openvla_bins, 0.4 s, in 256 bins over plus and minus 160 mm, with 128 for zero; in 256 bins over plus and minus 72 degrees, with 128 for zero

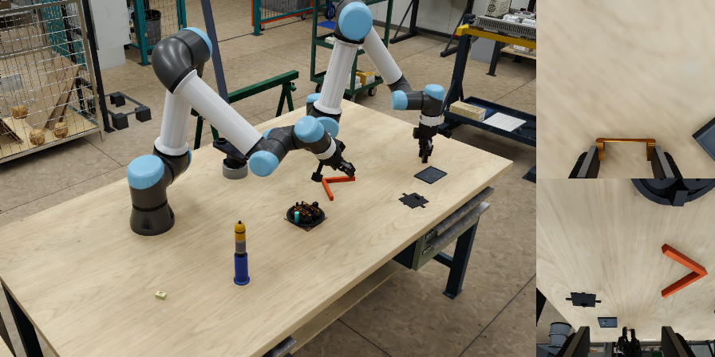R 245 -30 1741, 46 41 78, -69 -39 61, 62. L 639 -96 2165, 0 85 52, -1 52 -85, 46. Camera 1067, 0 -85 -52

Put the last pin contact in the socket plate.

135 130 136 128 128 126 185 127 111 116 128 128 129 125
